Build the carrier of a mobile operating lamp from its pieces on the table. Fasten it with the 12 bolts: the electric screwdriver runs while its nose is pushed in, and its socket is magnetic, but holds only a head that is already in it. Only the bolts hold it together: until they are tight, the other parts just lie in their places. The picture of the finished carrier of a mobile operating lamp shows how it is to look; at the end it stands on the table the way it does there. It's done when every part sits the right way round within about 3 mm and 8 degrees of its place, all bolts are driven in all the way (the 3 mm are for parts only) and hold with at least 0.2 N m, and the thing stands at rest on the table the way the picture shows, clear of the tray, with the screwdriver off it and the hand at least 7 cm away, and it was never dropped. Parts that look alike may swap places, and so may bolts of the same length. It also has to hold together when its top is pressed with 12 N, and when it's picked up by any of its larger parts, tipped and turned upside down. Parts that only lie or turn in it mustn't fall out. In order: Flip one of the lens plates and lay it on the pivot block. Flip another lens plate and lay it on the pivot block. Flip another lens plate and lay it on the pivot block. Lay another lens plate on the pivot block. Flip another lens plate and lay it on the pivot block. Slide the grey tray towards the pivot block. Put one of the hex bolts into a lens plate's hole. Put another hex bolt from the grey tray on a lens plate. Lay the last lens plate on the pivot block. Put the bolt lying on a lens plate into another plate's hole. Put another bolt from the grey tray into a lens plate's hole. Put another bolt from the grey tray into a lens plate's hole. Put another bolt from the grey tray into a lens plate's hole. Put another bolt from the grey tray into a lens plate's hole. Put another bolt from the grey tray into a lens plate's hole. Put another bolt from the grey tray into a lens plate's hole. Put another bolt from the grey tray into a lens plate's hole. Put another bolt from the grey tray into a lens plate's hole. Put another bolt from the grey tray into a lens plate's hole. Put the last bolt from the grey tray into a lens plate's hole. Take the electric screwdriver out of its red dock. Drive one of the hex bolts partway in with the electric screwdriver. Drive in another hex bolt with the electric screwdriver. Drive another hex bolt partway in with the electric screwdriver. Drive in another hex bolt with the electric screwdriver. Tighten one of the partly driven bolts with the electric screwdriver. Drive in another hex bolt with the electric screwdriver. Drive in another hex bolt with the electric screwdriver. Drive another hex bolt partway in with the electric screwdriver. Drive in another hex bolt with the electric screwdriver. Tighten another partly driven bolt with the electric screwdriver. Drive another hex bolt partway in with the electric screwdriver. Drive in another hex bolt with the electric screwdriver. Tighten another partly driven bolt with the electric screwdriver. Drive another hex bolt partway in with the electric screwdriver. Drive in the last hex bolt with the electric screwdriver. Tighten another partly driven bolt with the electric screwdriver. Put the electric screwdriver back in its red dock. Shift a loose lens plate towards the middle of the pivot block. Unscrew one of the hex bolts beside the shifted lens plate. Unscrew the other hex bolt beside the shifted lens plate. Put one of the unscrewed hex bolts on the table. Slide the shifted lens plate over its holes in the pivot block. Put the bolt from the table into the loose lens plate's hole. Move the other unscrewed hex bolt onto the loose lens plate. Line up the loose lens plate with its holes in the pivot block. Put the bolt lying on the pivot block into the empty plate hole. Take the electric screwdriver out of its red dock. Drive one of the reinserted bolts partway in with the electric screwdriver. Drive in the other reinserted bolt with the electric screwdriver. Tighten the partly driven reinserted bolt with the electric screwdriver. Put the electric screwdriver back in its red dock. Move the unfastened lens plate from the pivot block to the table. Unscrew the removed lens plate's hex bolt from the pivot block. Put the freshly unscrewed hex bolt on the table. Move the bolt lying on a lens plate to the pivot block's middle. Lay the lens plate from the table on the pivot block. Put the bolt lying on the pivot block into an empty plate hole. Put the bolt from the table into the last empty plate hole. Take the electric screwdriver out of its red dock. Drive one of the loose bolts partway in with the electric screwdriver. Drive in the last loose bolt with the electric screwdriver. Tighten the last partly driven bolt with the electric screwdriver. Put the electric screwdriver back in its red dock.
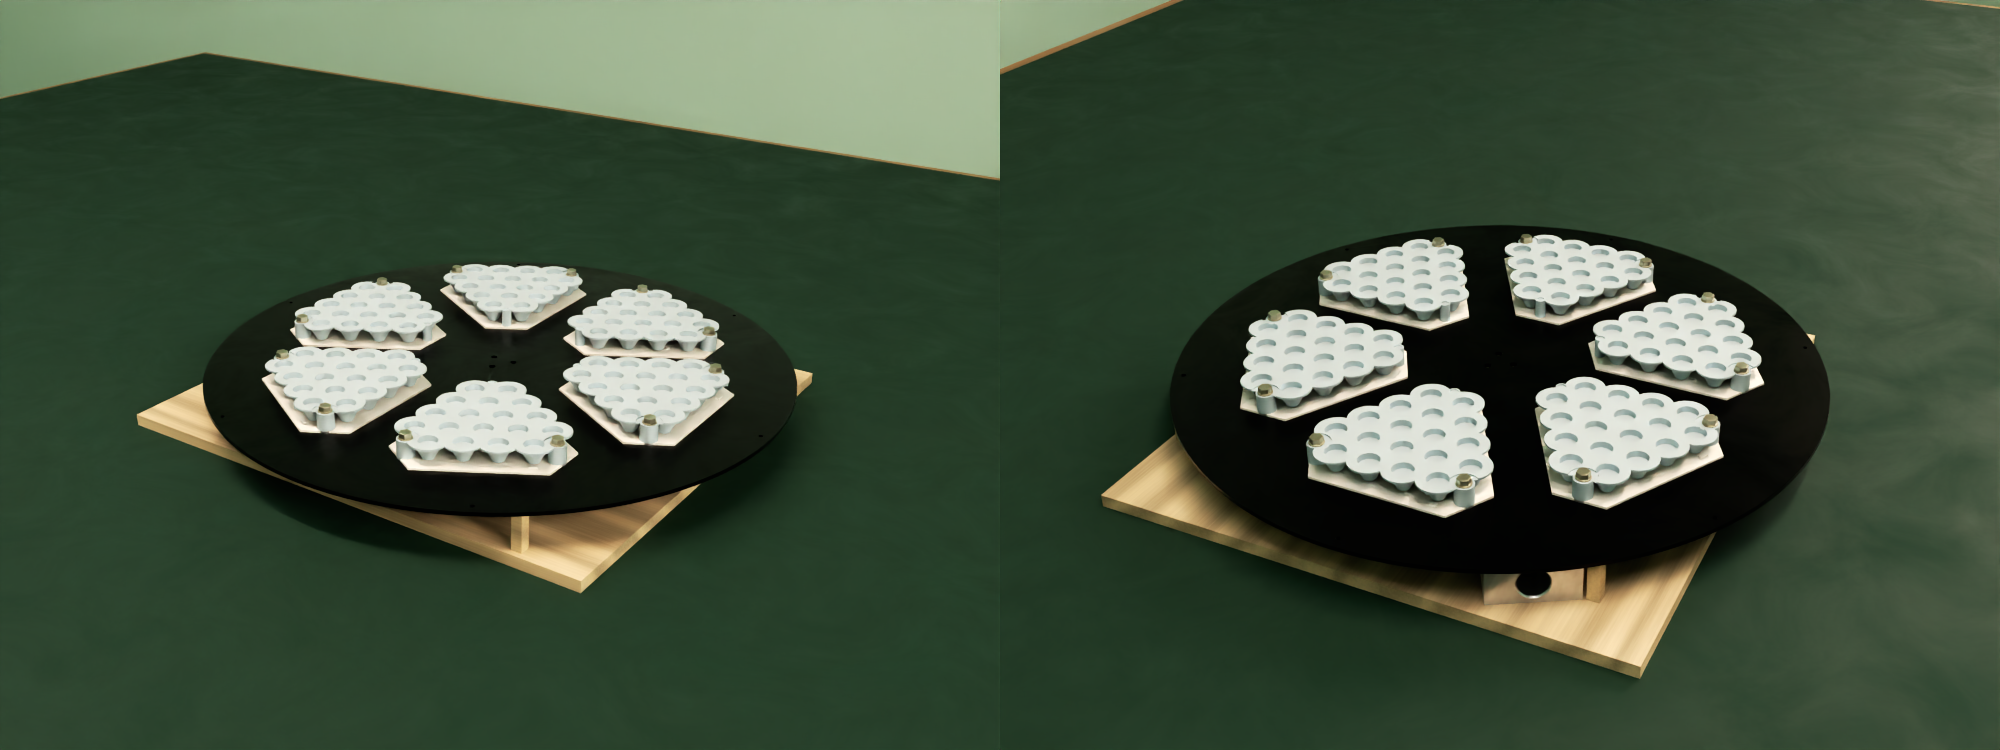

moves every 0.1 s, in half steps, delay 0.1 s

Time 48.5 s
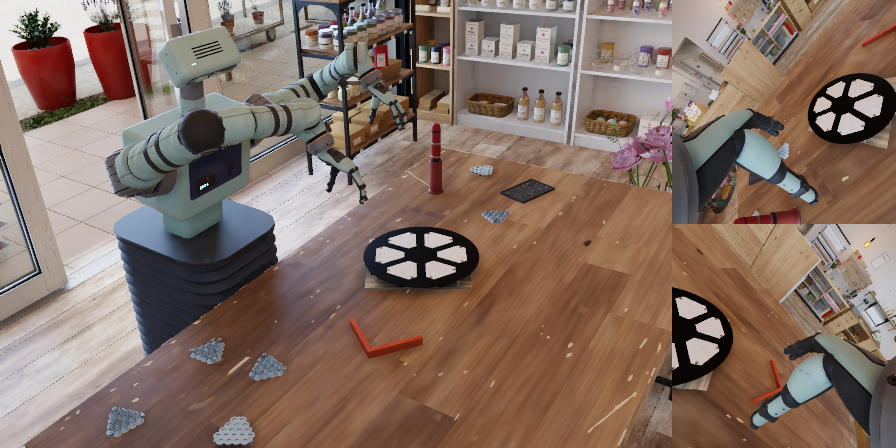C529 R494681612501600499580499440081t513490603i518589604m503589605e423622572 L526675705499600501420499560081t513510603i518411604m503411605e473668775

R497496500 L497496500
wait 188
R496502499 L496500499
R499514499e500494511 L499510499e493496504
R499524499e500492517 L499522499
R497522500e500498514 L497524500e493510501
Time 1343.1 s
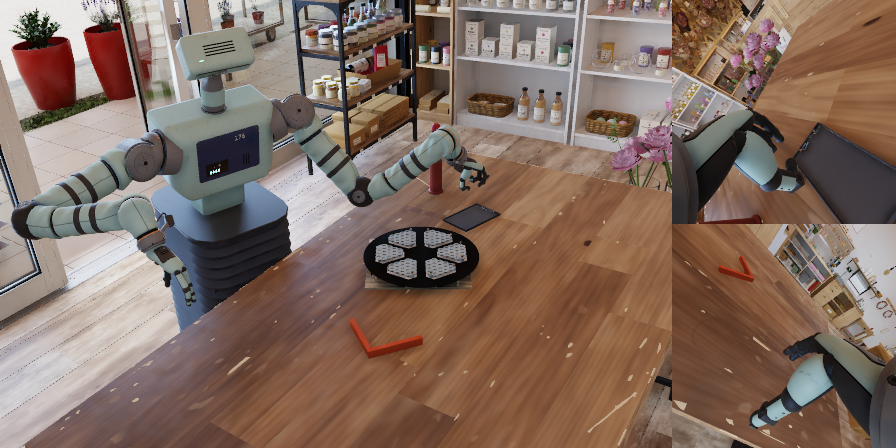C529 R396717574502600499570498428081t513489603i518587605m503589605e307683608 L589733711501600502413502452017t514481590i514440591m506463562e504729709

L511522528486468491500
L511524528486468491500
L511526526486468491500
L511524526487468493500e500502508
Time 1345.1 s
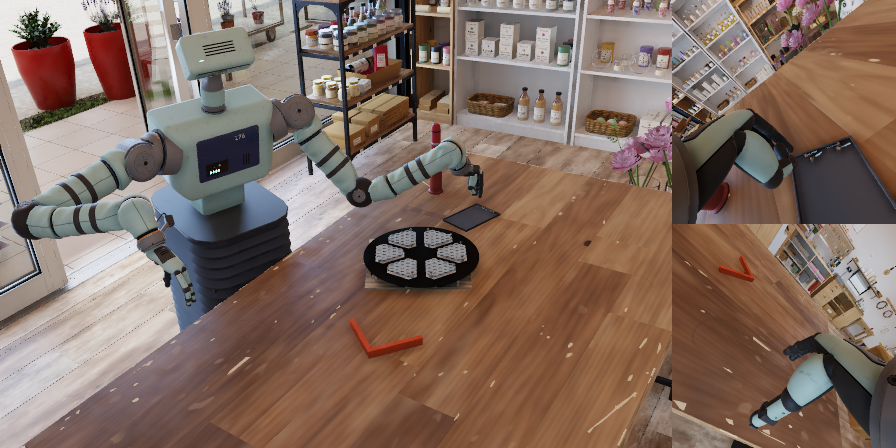C529 R396717574502600499570498428081t513489603i518587605m503589605e307683608 L593743720515598487441499419000t517464573i514456605m506463562e503730710

Lt501499497
Lt501499497
hold
hold
hold
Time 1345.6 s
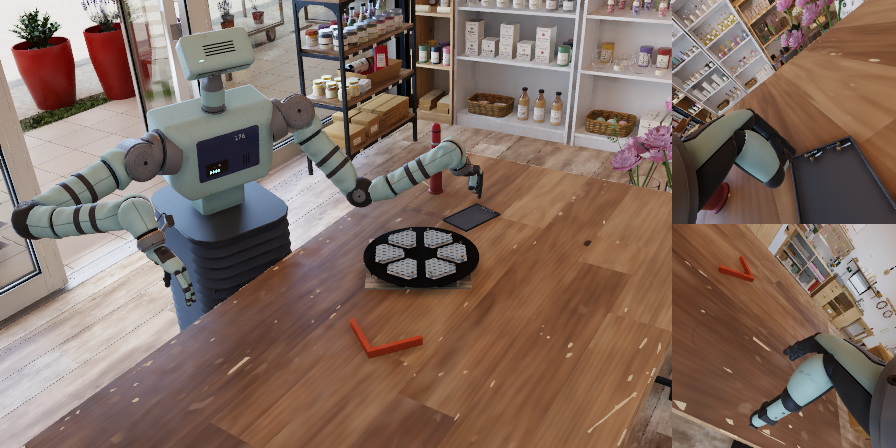C529 R396717574502600499570498428081t513489603i518587605m503589605e307683608 L593743720515598487441499419000t518463567i515460605m506463562e503730710

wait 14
L500506503
L501514504
L503516506
L503516506
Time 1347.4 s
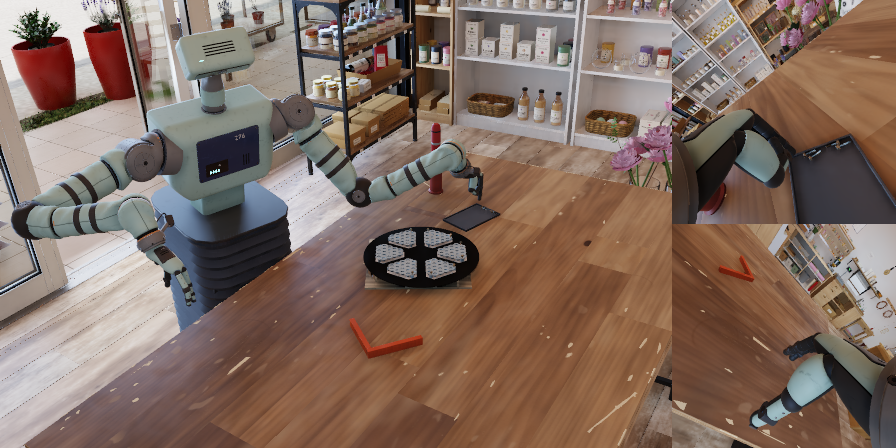C529 R396717574502600499570498428081t513489603i518587605m503589605e307683608 L594746721515598487441499419000t518463567i515460605m506463562e503731711

L501510504
hold
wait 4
L499498501
L499500501
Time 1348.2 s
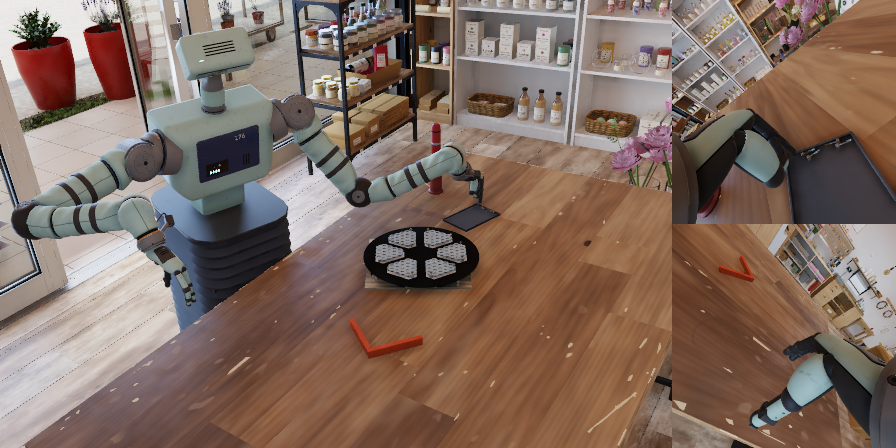C529 R396717574502600499570498428081t513489603i518587605m503589605e307683608 L594748721515598487441499419000t518463567i515460605m506463562e503731712

L499502501
L500504500
L500504500
L499504501
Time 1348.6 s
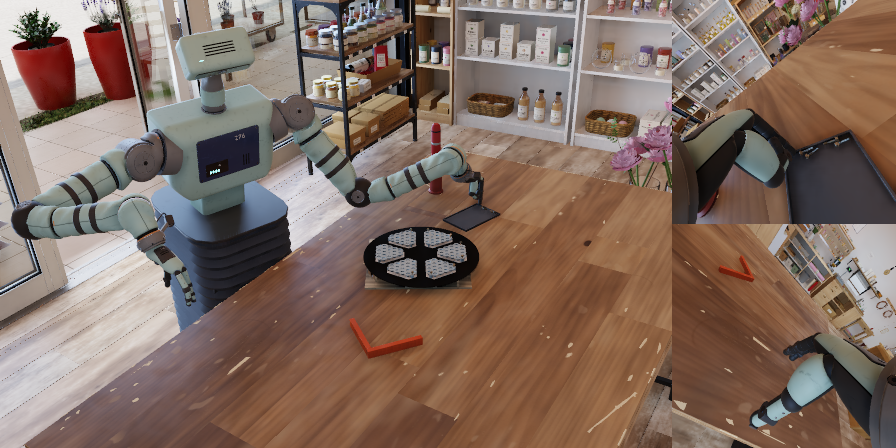C529 R396717574502600499570498428081t513489603i518587605m503589605e307683608 L594749721515598487441499419000t518463567i515460605m506463562e503731712

L499504501
L500502500
L499496501
hold
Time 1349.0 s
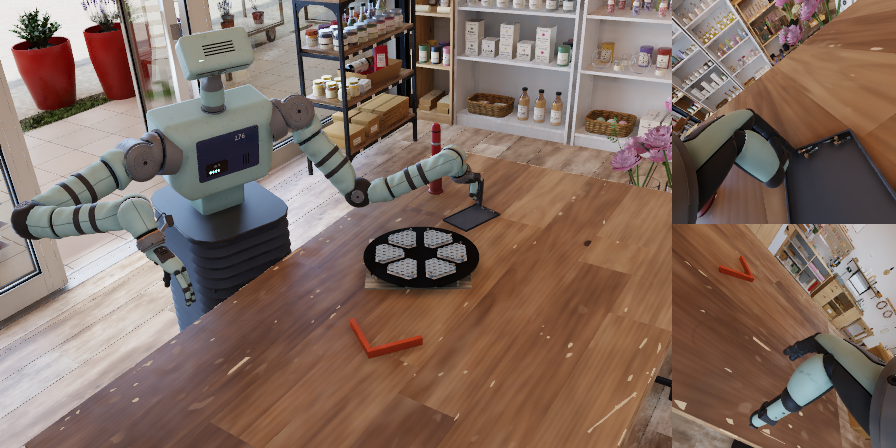C529 R396717574502600499570498428081t513489603i518587605m503589605e307683608 L594749721515598487441499419000t518463567i515460605m506463562e502731712

hold
hold
hold
hold
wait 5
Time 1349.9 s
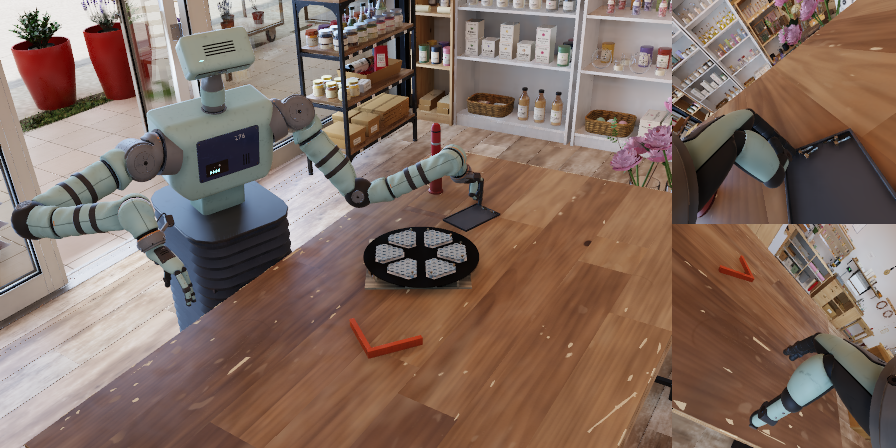C529 R396717574502600499570498428081t513489603i518587605m503589605e307683608 L594749721515598487441499419000t518463567i515460605m506463562e502731712

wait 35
L499498499
L500498497
L500498497
L501498496
L501498496
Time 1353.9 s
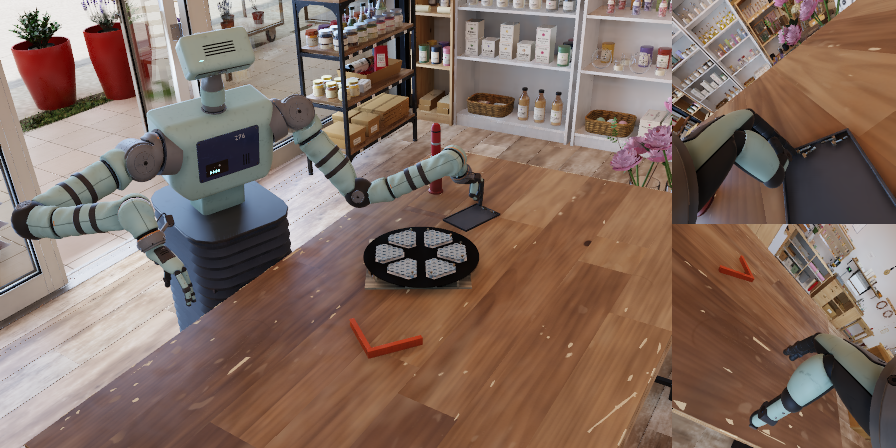C529 R396717574502600499570498428081t513489603i518587605m503589605e307683608 L595750720515598487441499419000t518463567i515460605m506463562e503731712

L501498496
L501498496
L501498496
L503498497
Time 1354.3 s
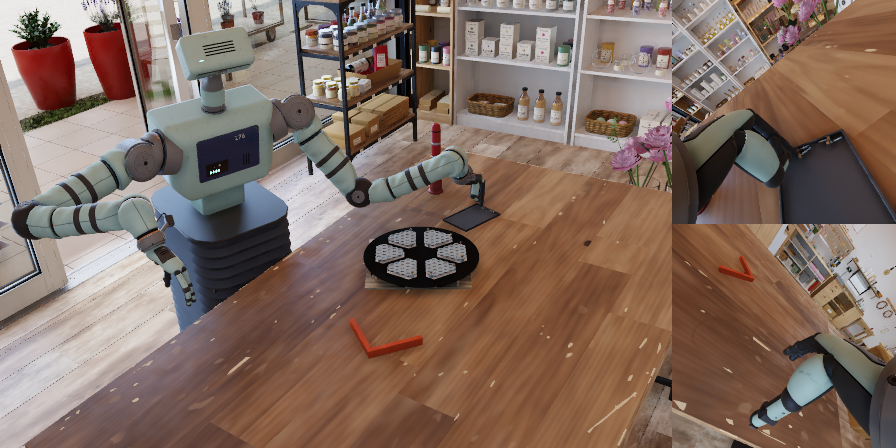C529 R396717574502600499570498428081t513489603i518587605m503589605e307683608 L595750719515598487441499419000t518463567i515460605m506463562e503731711

L501496499
L500496500
hold
hold
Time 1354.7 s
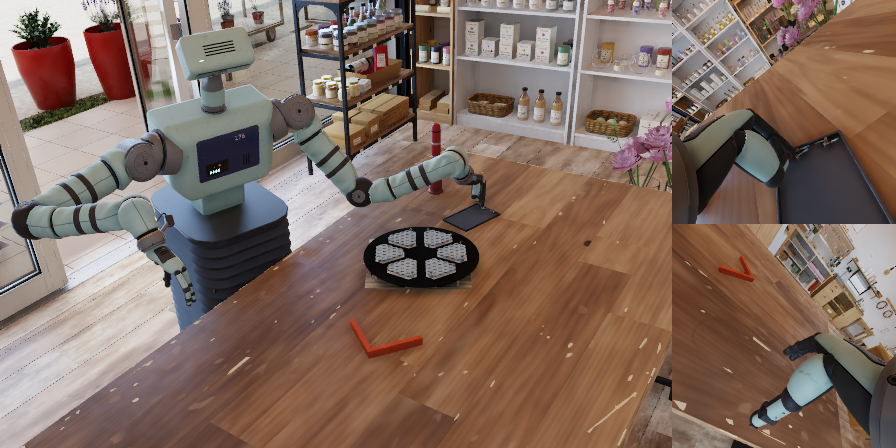C529 R396717574502600499570498428081t513489603i518587605m503589605e307683608 L595750718515598487441499419000t518463567i515460605m506463562e503730711

hold
hold
hold
hold
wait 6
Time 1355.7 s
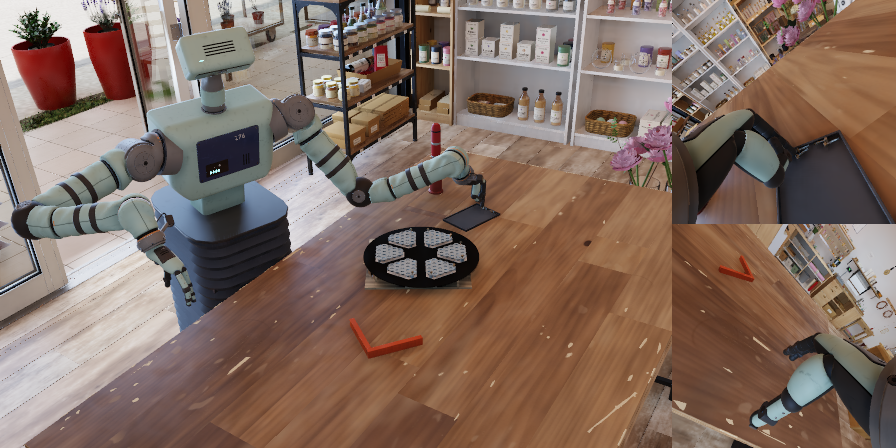C529 R396717574502600499570498428081t513489603i518587605m503589605e307683608 L595750718515598487441499419000t518463567i515460605m506463562e503730711

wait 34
L501496501
L504496499
L504498496
L501500496
L499502499
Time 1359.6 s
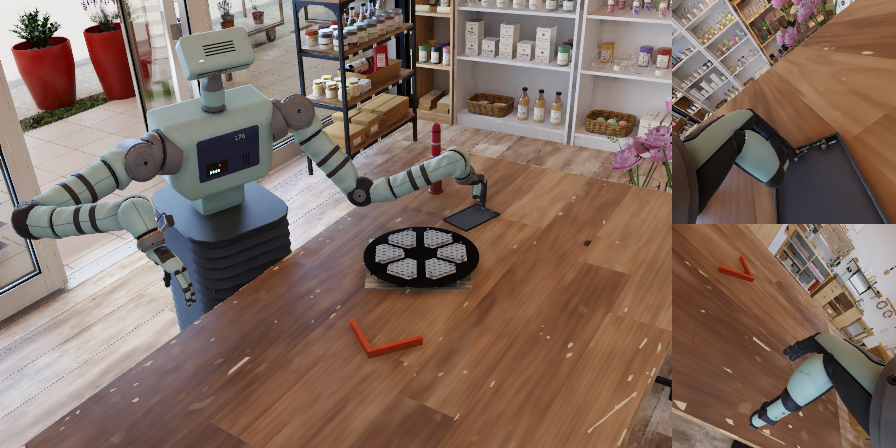C529 R396717574502600499570498428081t513489603i518587605m503589605e307683608 L596750718515598487441499419000t518463567i515460605m506463562e504730711

L496502499
L493500496
L492500494
L494500494
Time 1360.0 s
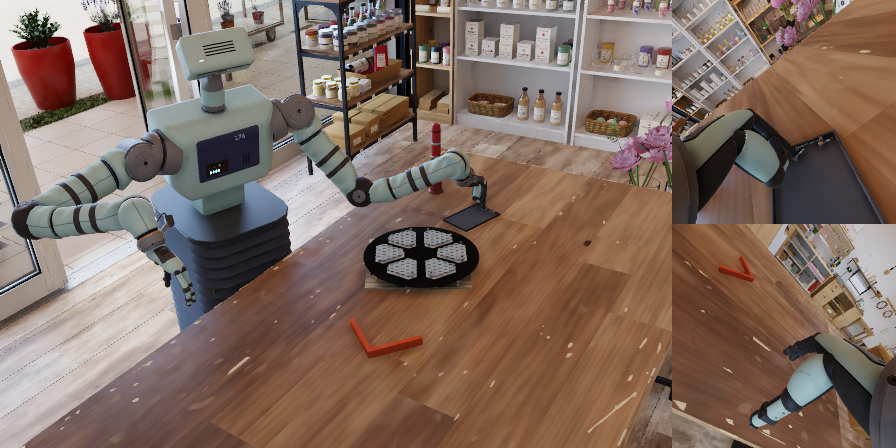C529 R396717574502600499570498428081t513489603i518587605m503589605e307683608 L595750717515598487441499419000t518463567i515460605m506463562e503730710

L496500493
L496500493
L496500493
L497500491
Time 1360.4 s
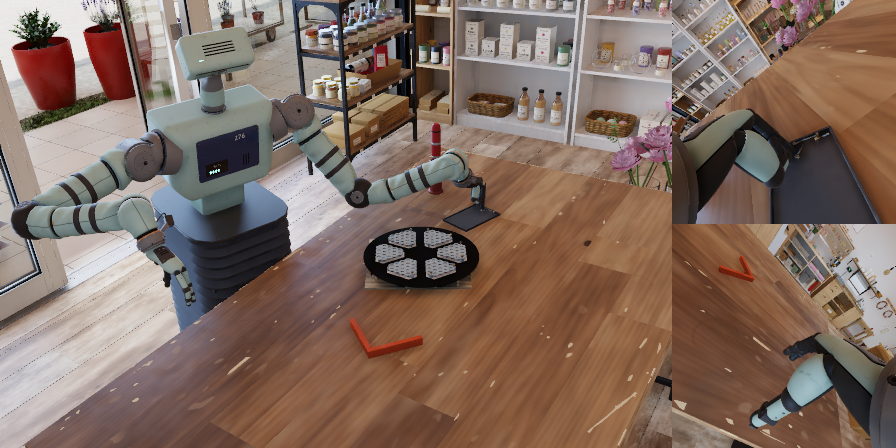C529 R396717574502600499570498428081t513489603i518587605m503589605e307683608 L595750715515598487441499419000t518463567i515459605m506463562e502730709

L497500491
L497500491
L497496494
L497492500
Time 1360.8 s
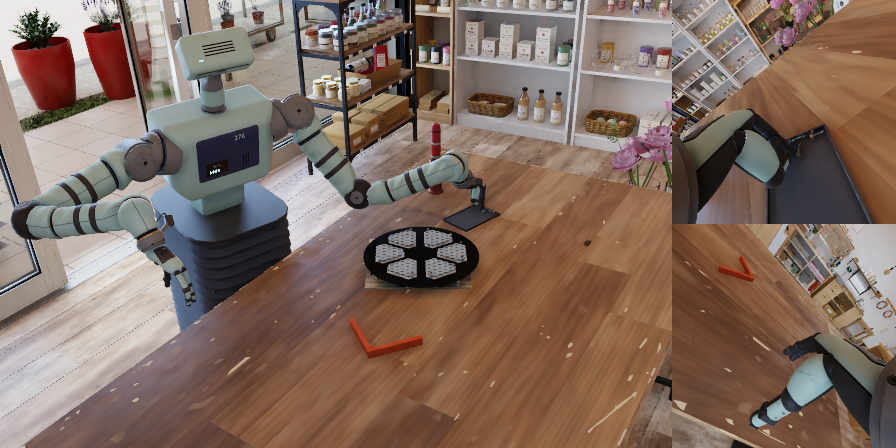C529 R396717574502600499570498428081t513489603i518587605m503589605e307683608 L594750713515598487441499419000t518463567i515459605m506463562e502730708

L497484503
L497474503
L497470503
L499472501
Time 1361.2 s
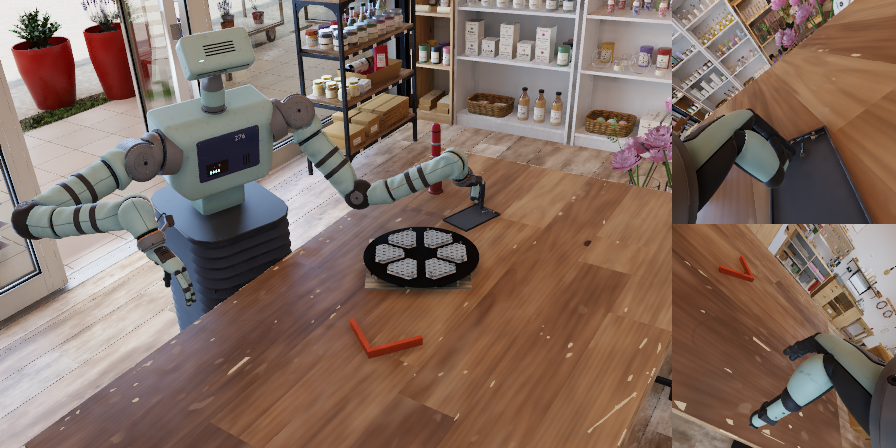C529 R396717574502600499570498428081t513489603i518587605m503589605e307683608 L594747713515598487441499420000t518463567i515459605m506463562e503729706

L499480501
hold
hold
hold
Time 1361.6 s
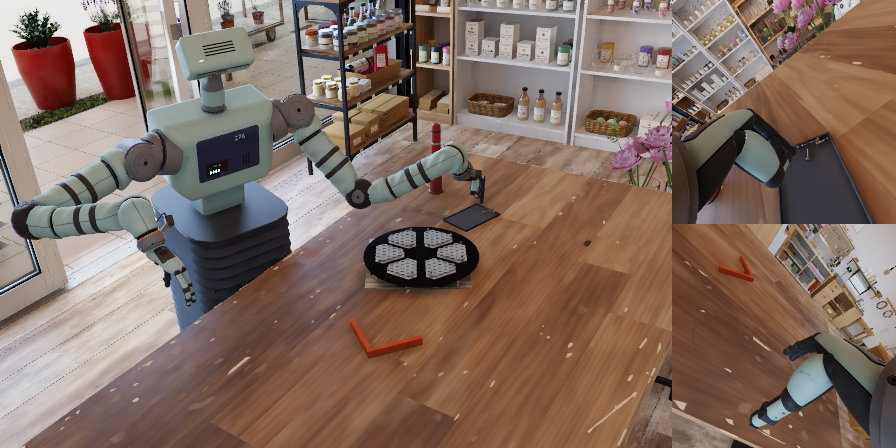C529 R396717574502600499570498428081t513489603i518587605m503589605e307683608 L594744713515598487441499419000t518463567i515459605m506463562e503729706

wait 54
Lt500500505i499494501
Lt498506523i498479504
Lt496525536i498462502
Lt496541531i499459498
Lt496543515i500471496
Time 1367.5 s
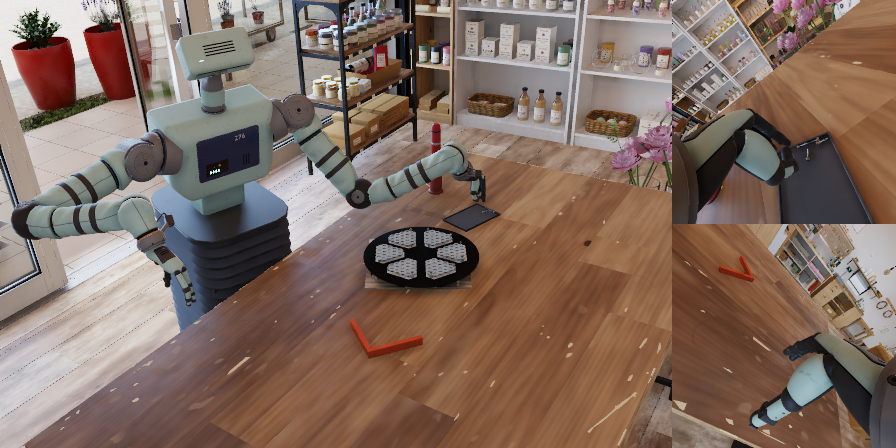C529 R396717574502600499570498428081t513489603i518587605m503589605e307683608 L594744713515598487441499419024t514481602i512426608m506463562e503729706

Lt499527502
Lt499513498
hold
Lt500503499
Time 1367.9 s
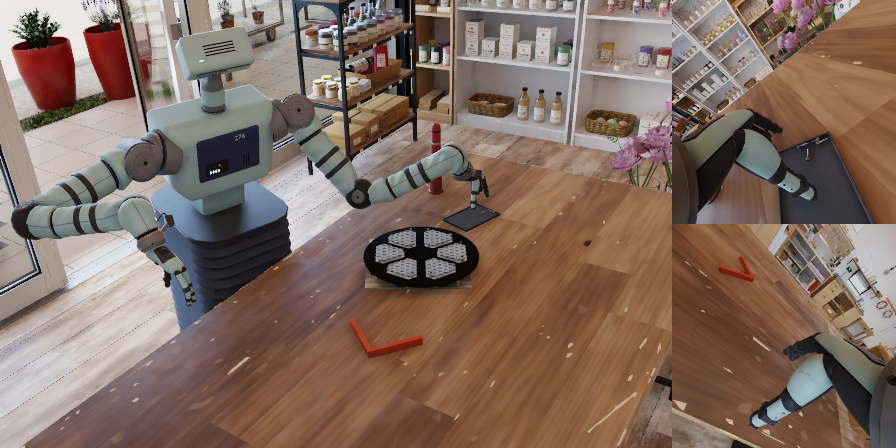C529 R396717574502600499570498428081t513489603i518587605m503589605e307683608 L594744713515598487441499419059t513510604i513413604m506463562e503729706

Lt500496501i500502501
L499498501500496500500t500491499i500507500
L500498500500490500500t500488495i500512494
L499498499499482499500t500487488i500512489
L497500497499474499500t500489488i500511487
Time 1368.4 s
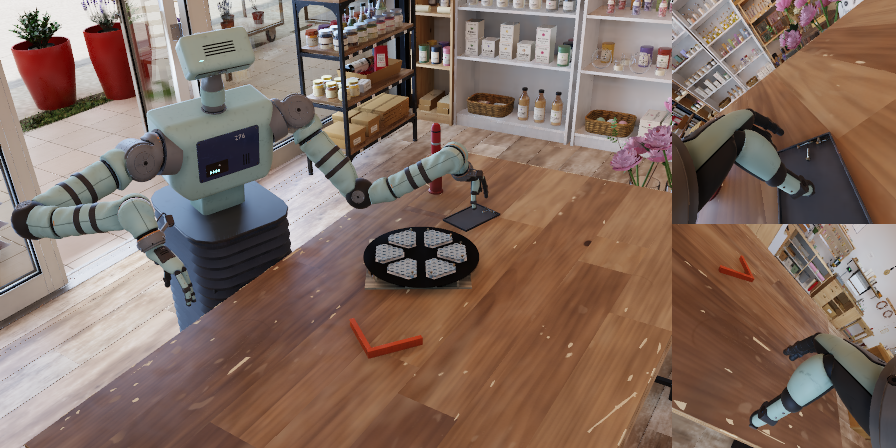C529 R396717574502600499570498428081t513489603i518587605m503589605e307683608 L594744713516598488445498416043t513499602i513424603m506463562e503728704

L497502497499468499500t500489491i500509492
L500502497499466499500t501489495i501510496
L500502497499466499500t501490498i501510499
L499502496499466499500t501495499i501506499
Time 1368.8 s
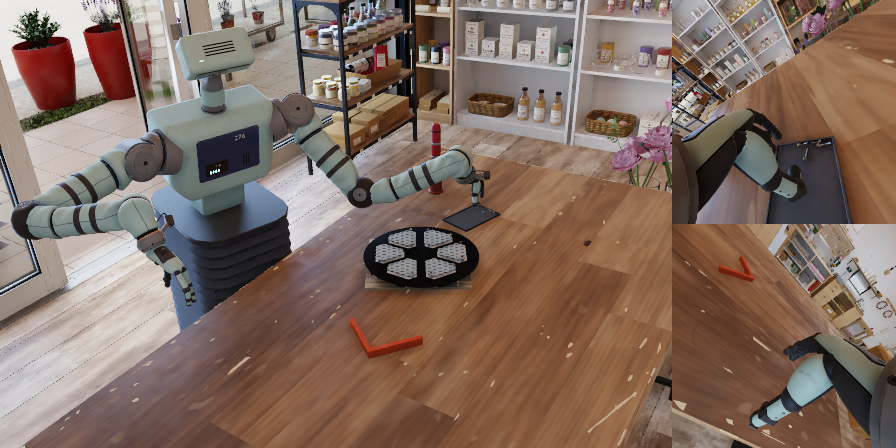C529 R396717574502600499570498428081t513489603i518587605m503589605e307683608 L593745712520598491467498406023t513485591i513436592m506463562e505723698

L497502494499466499500t500498500i501505500
L497502494499466499500
L499504496497466497500
L499504496497466497500t501497500
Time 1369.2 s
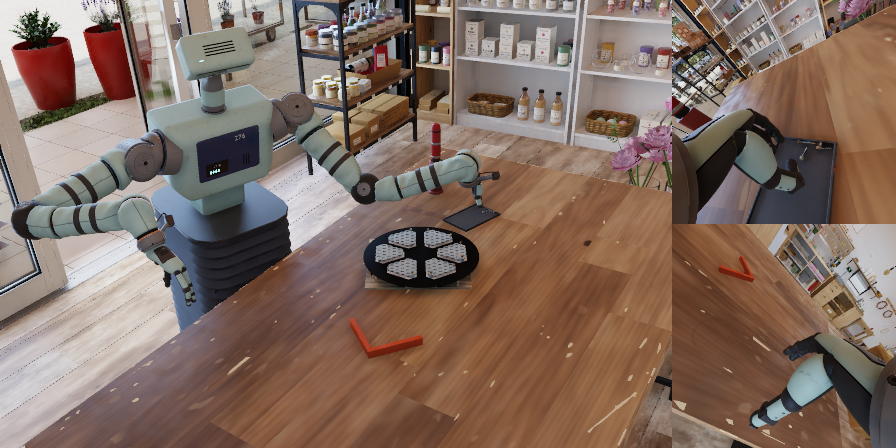C529 R396717574502600499570498428081t513489603i518587605m503589605e307683608 L593746710523597495493497400017t514482591i514442592m506463562e508717693

L499504496499468499500t500498499i500503499
L499504496499470499500t500493498i501508497m500500498
L499502499499476499500t500501500i500499500m499500500
L500500500500484500500t500500501
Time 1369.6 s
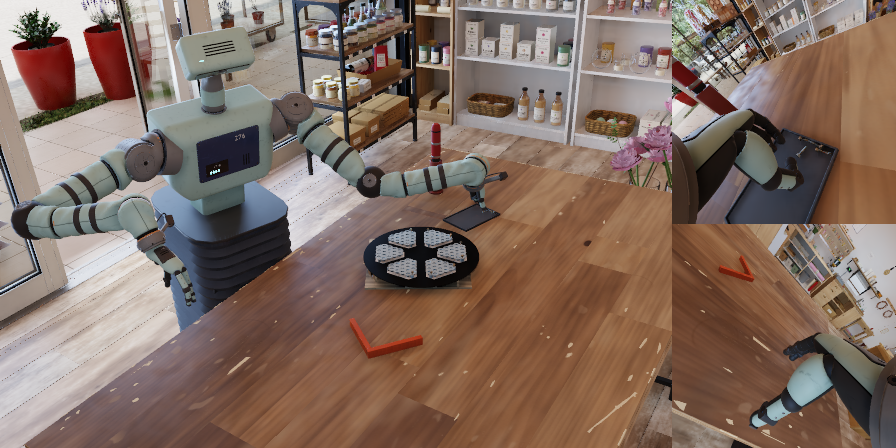C529 R396717574502600499570498428081t513489603i518587605m503589605e307683608 L592748709525597500517495402010t514478589i515447590m506463562e512711691

L500498500500492500500m500500501
L499498501
hold
hold
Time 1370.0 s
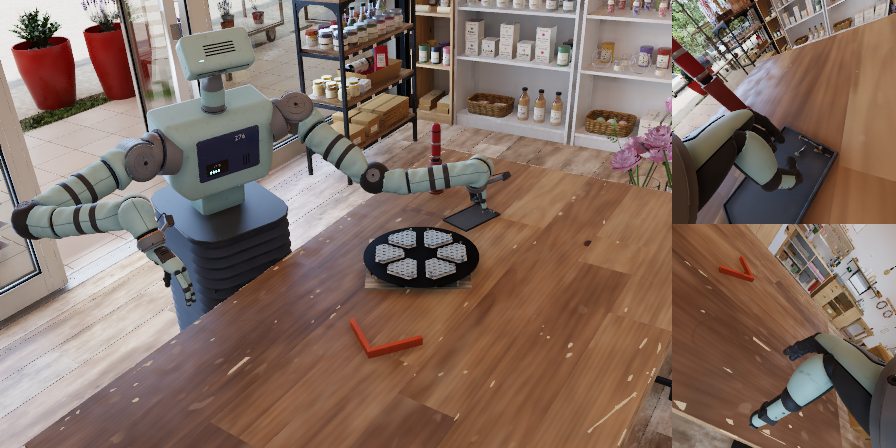C529 R396717574502600499570498428081t513489603i518587605m503589605e307683608 L592748709525597501522495403013t514479591i515442591m505463562e513710691

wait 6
Lt501497500i500503500
L500498503t501495500i500505500
L501500504
L503502503i500504500
L506504503500502500500
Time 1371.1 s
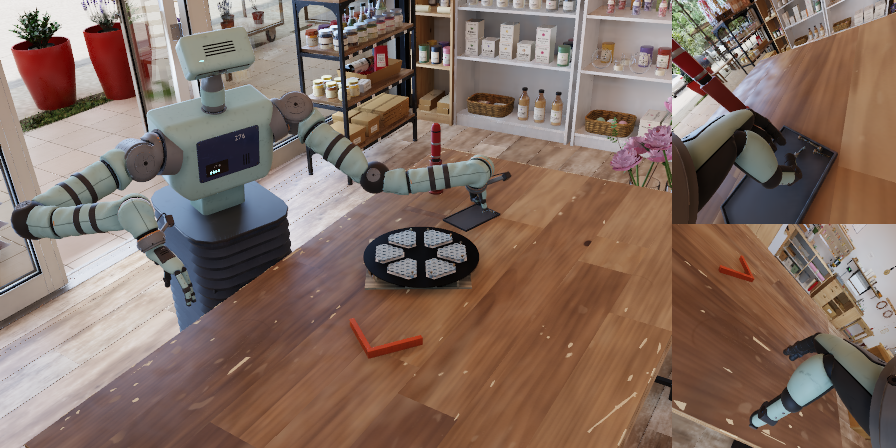C529 R396717574502600499570498428081t513489603i518587605m503589605e307683608 L593749709525597501523495403007t515474591i515447592m505463562e514709692

L506504503t500501500i500501500
L506506503t500500499i501503499m500500499
L506504503499502499500t500497498i501505498m500500497
L503504503t500495497i501506497
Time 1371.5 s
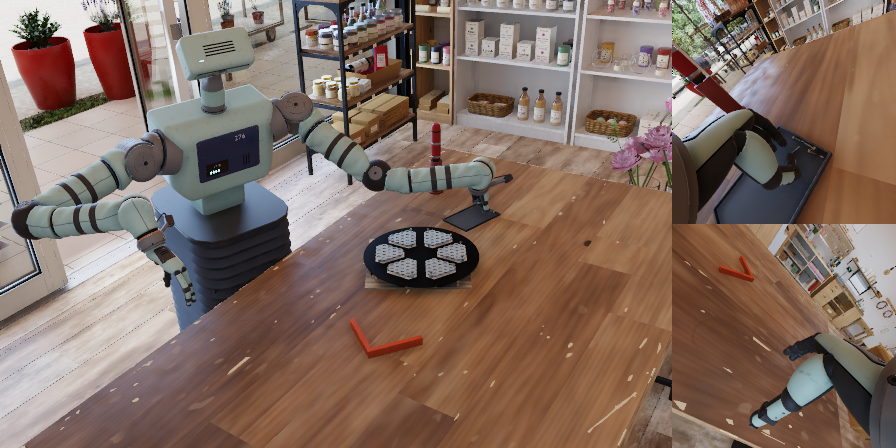C529 R396717574502600499570498428081t513489603i518587605m503589605e307683608 L595751710526597501521495402004t515473590i515450591m505463561e515709693

L500506503t500500501i500498501m500500501
L500506503i499496502
L499506501t500502502
L499508501
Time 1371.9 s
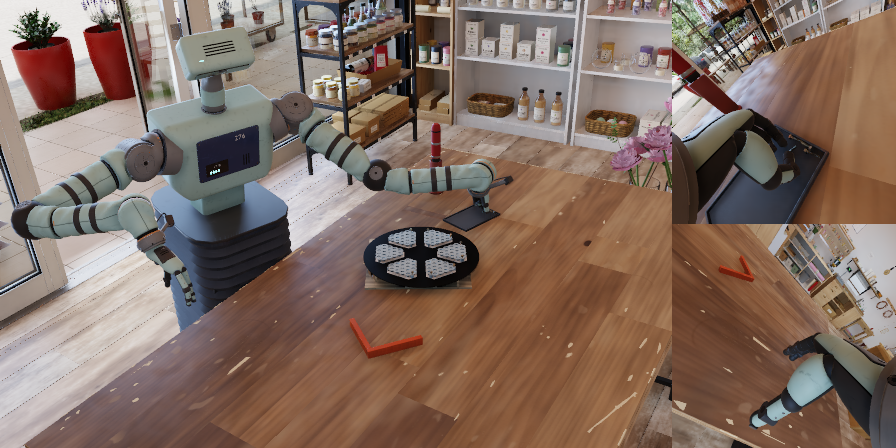C529 R396717574502600499570498428081t513489603i518587605m503589605e307683608 L595753710526597501521495402004t515473591i515449592m505463562e516709694

L499508501
L499508501
L499496501
L499496501
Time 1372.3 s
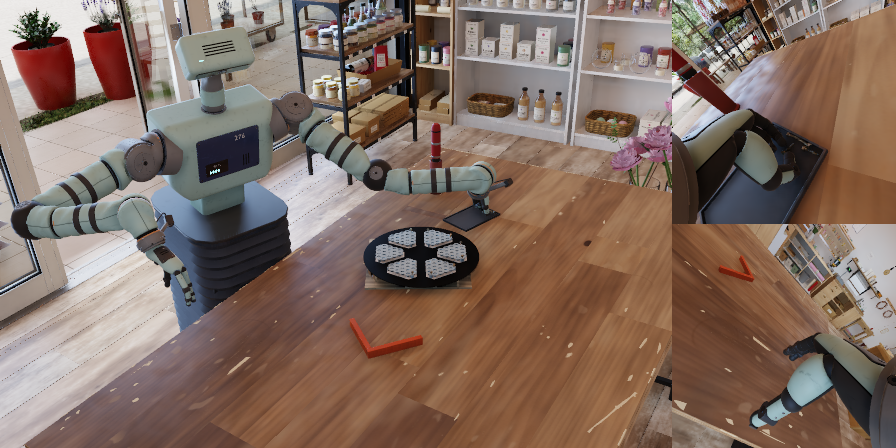C529 R396717574502600499570498428081t513489603i518587605m503589605e307683608 L595754710526597501521495402005t515473591i515448592m505463562e516709694

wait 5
L499498501
L499500501t499499500i500501500
Li500502500
L499500501t500498500
Li500501500
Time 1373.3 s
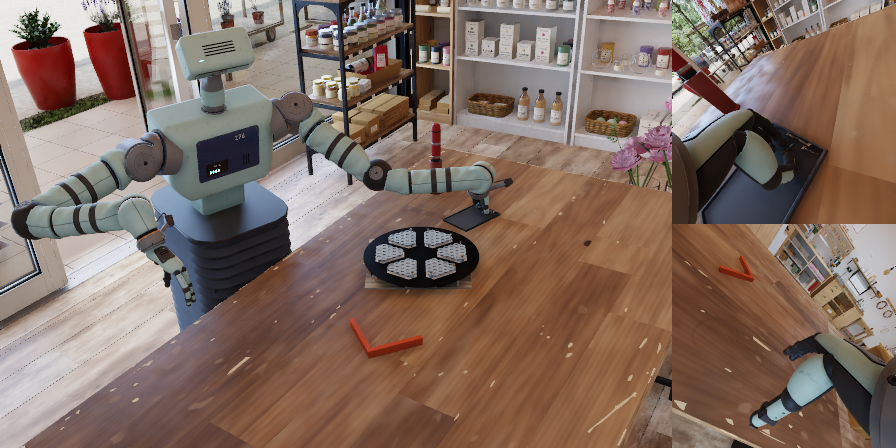C529 R396717574502600499570498428081t513489603i518587605m503589605e307683608 L595754710526597501521495402002t515471591i515450591m505463562e516709694

Lt500497499i500502499m500500499
Lt501495498i501505498m500500497
Lt501494497
Li501504498m500500497
Lt500496499i500503499m500500497
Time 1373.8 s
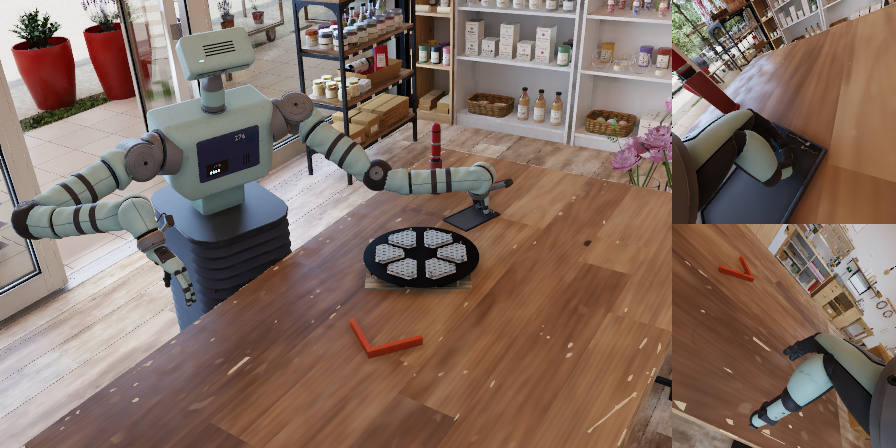C529 R396717574502600499570498428081t513489603i518587605m503589605e307683608 L595754710526597501521495402000t515466588i516454590m506463559e516709695

hold
Li500503499m500500497
Lt500497499
Li501504499m500500498
